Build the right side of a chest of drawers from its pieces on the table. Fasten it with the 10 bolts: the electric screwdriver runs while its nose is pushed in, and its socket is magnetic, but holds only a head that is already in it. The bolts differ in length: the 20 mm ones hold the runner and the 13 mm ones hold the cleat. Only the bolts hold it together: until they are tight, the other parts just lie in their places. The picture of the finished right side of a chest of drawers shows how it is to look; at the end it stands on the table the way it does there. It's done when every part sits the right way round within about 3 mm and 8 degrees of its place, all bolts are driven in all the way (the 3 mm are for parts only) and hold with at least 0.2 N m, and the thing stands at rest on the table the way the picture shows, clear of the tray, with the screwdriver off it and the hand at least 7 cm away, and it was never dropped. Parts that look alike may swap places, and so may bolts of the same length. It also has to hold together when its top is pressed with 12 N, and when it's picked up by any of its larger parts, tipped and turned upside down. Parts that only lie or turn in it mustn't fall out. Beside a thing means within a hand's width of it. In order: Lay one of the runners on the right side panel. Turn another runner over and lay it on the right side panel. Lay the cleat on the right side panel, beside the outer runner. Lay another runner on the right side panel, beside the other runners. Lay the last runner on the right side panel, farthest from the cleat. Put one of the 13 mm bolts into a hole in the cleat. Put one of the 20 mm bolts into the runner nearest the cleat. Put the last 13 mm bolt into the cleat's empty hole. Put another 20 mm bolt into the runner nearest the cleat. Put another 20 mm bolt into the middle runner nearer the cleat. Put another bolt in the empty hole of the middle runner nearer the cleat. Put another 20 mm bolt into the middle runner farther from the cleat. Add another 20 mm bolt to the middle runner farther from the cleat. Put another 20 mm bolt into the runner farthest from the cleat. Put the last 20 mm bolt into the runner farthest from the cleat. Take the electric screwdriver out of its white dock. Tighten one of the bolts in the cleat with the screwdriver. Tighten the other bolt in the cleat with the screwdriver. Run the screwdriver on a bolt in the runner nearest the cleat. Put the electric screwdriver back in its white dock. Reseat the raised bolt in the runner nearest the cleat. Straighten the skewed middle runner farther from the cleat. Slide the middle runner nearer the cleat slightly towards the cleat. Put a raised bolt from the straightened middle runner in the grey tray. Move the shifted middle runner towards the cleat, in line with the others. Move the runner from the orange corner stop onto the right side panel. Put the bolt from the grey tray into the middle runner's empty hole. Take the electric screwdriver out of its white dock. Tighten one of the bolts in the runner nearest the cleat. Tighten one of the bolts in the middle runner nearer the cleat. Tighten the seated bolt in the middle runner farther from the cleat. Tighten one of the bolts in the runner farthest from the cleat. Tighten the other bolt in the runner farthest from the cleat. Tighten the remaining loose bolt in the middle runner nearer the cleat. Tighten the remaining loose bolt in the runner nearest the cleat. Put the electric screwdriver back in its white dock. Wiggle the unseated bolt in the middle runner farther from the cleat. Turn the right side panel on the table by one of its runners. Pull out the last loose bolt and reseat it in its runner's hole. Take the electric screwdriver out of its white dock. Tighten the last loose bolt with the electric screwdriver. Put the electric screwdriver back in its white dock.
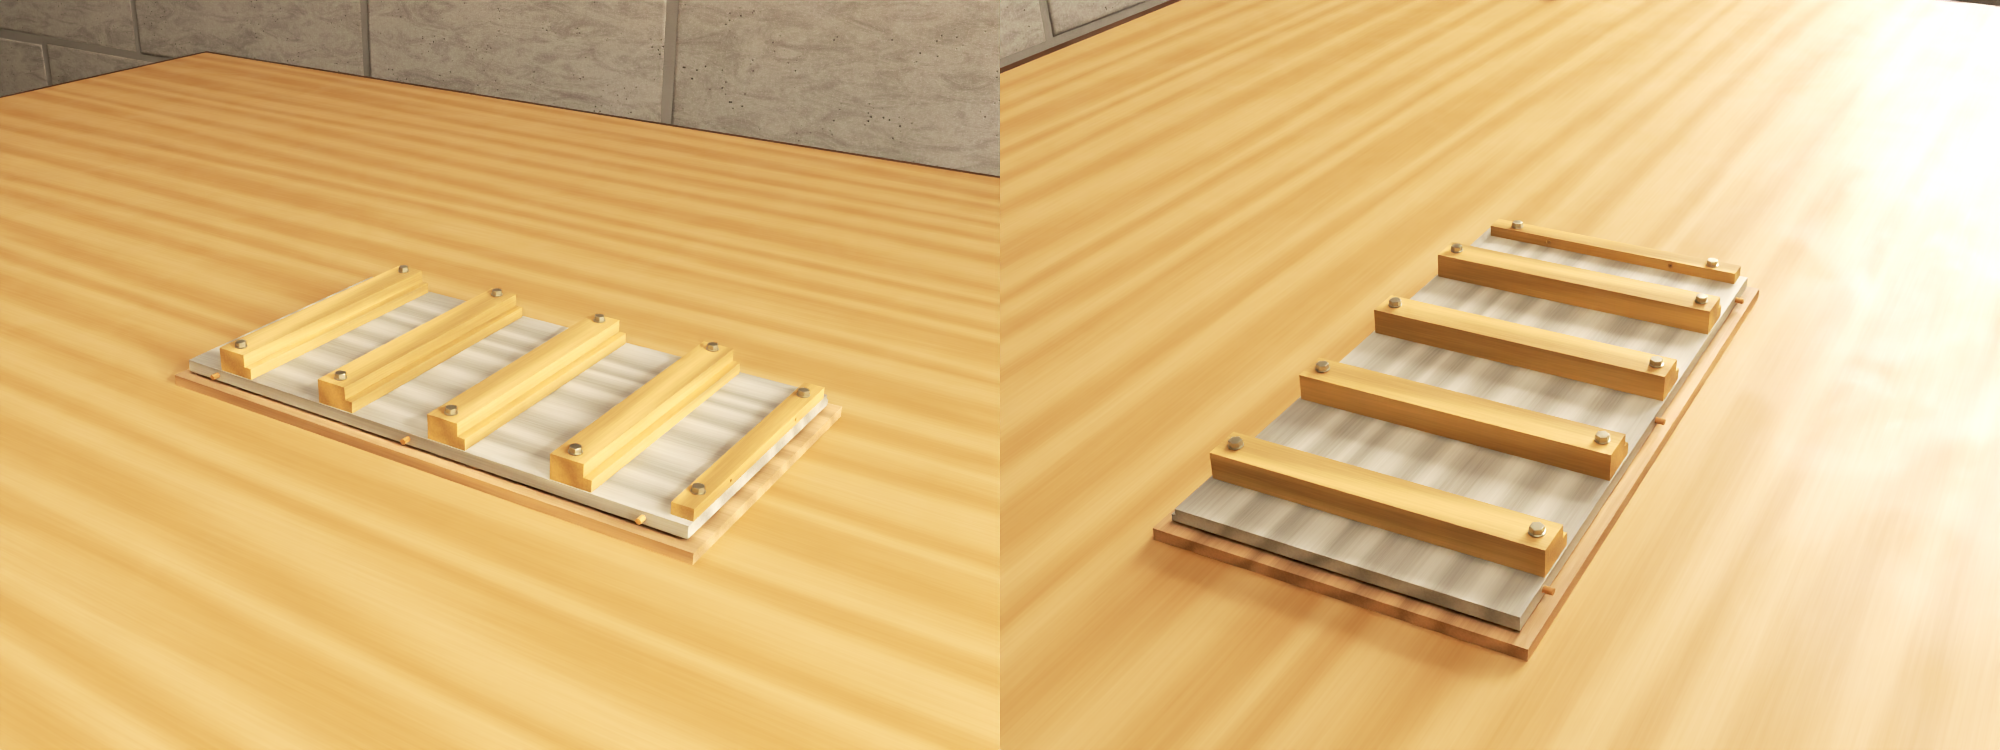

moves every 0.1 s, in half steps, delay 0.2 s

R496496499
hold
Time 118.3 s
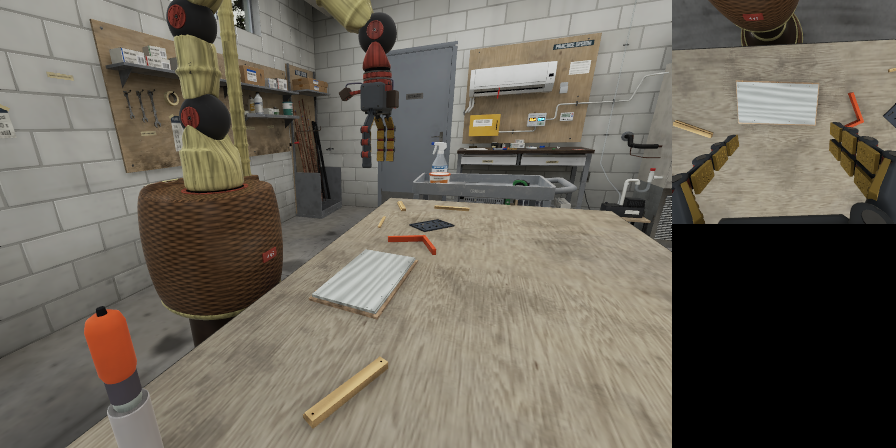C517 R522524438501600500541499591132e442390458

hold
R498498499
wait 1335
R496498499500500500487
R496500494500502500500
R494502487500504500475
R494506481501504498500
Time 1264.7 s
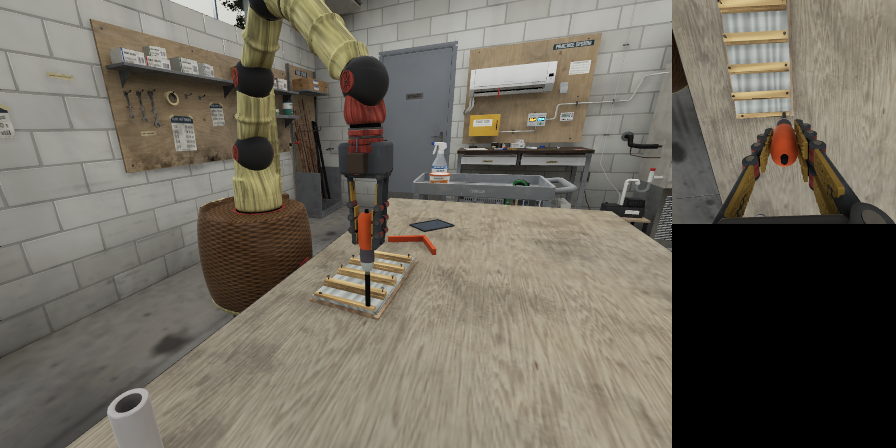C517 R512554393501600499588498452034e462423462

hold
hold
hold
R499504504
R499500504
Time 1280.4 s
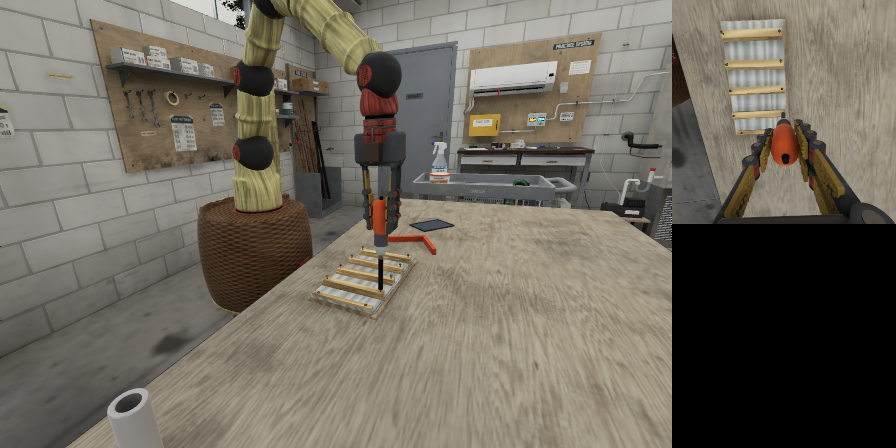C517 R521550404502600499588497452034e462420468

hold
hold
hold
hold
hold
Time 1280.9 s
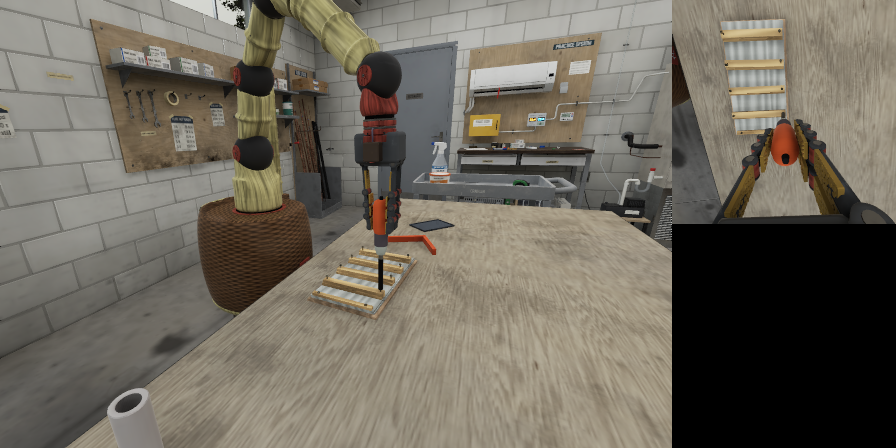C517 R521550404502600499588497452034e462420468

hold
hold
hold
hold
hold
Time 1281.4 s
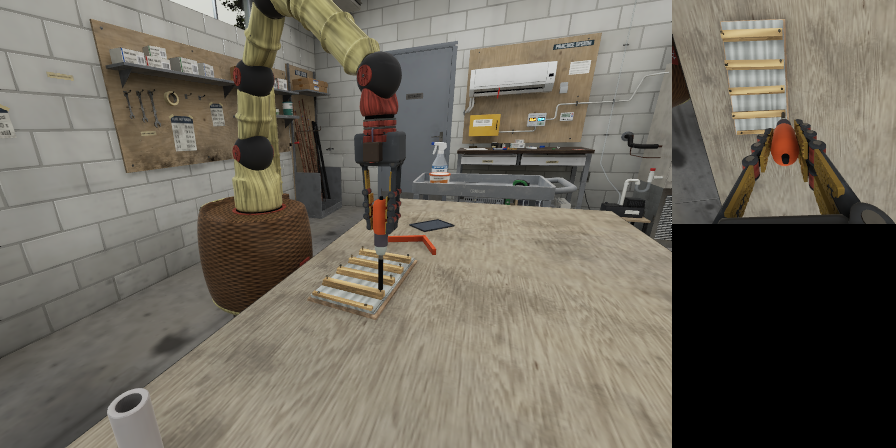C517 R521550404502600499588497452034e462420468

hold
hold
hold
hold
hold
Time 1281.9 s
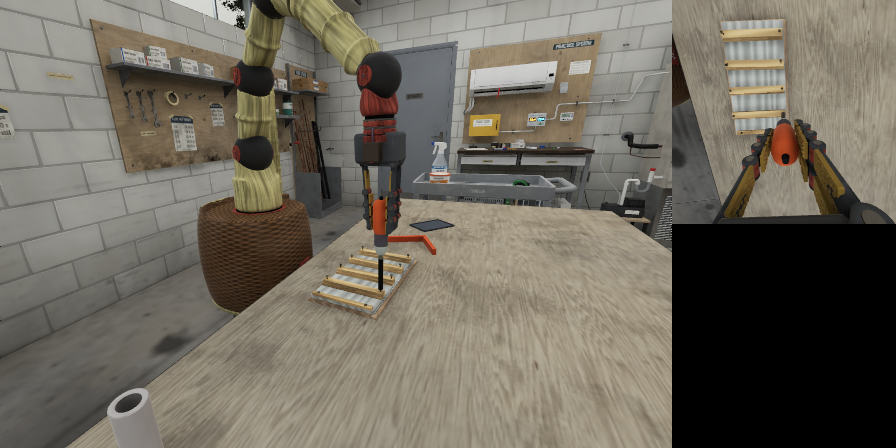C517 R521550404502600499588497452034e462420468

hold
hold
hold
hold
hold
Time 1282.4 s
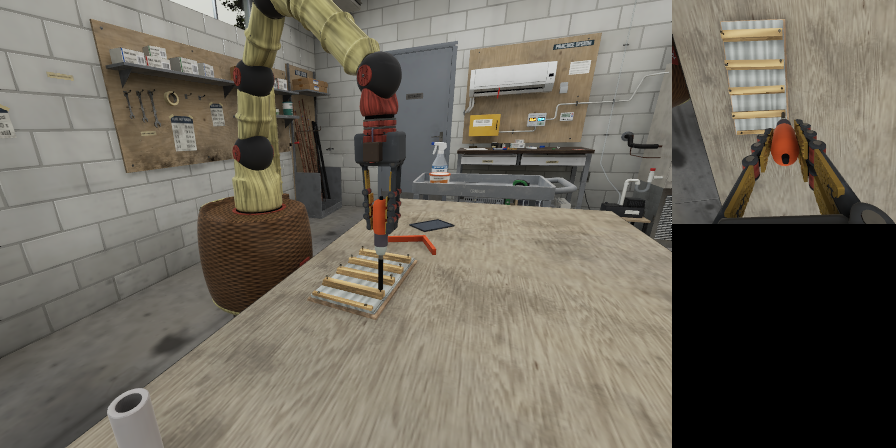C517 R521550404502600499588497452034e462420468

hold
hold
hold
hold
hold
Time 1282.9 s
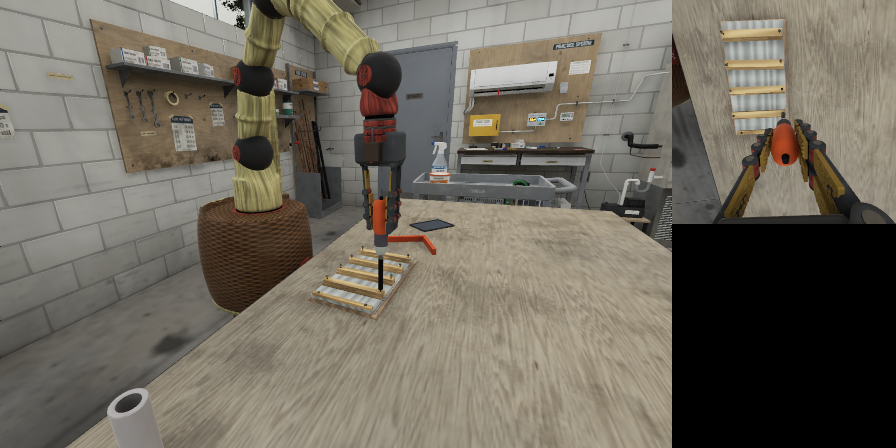C517 R521550404502600499588497452034e462420468

hold
hold
hold
hold
hold
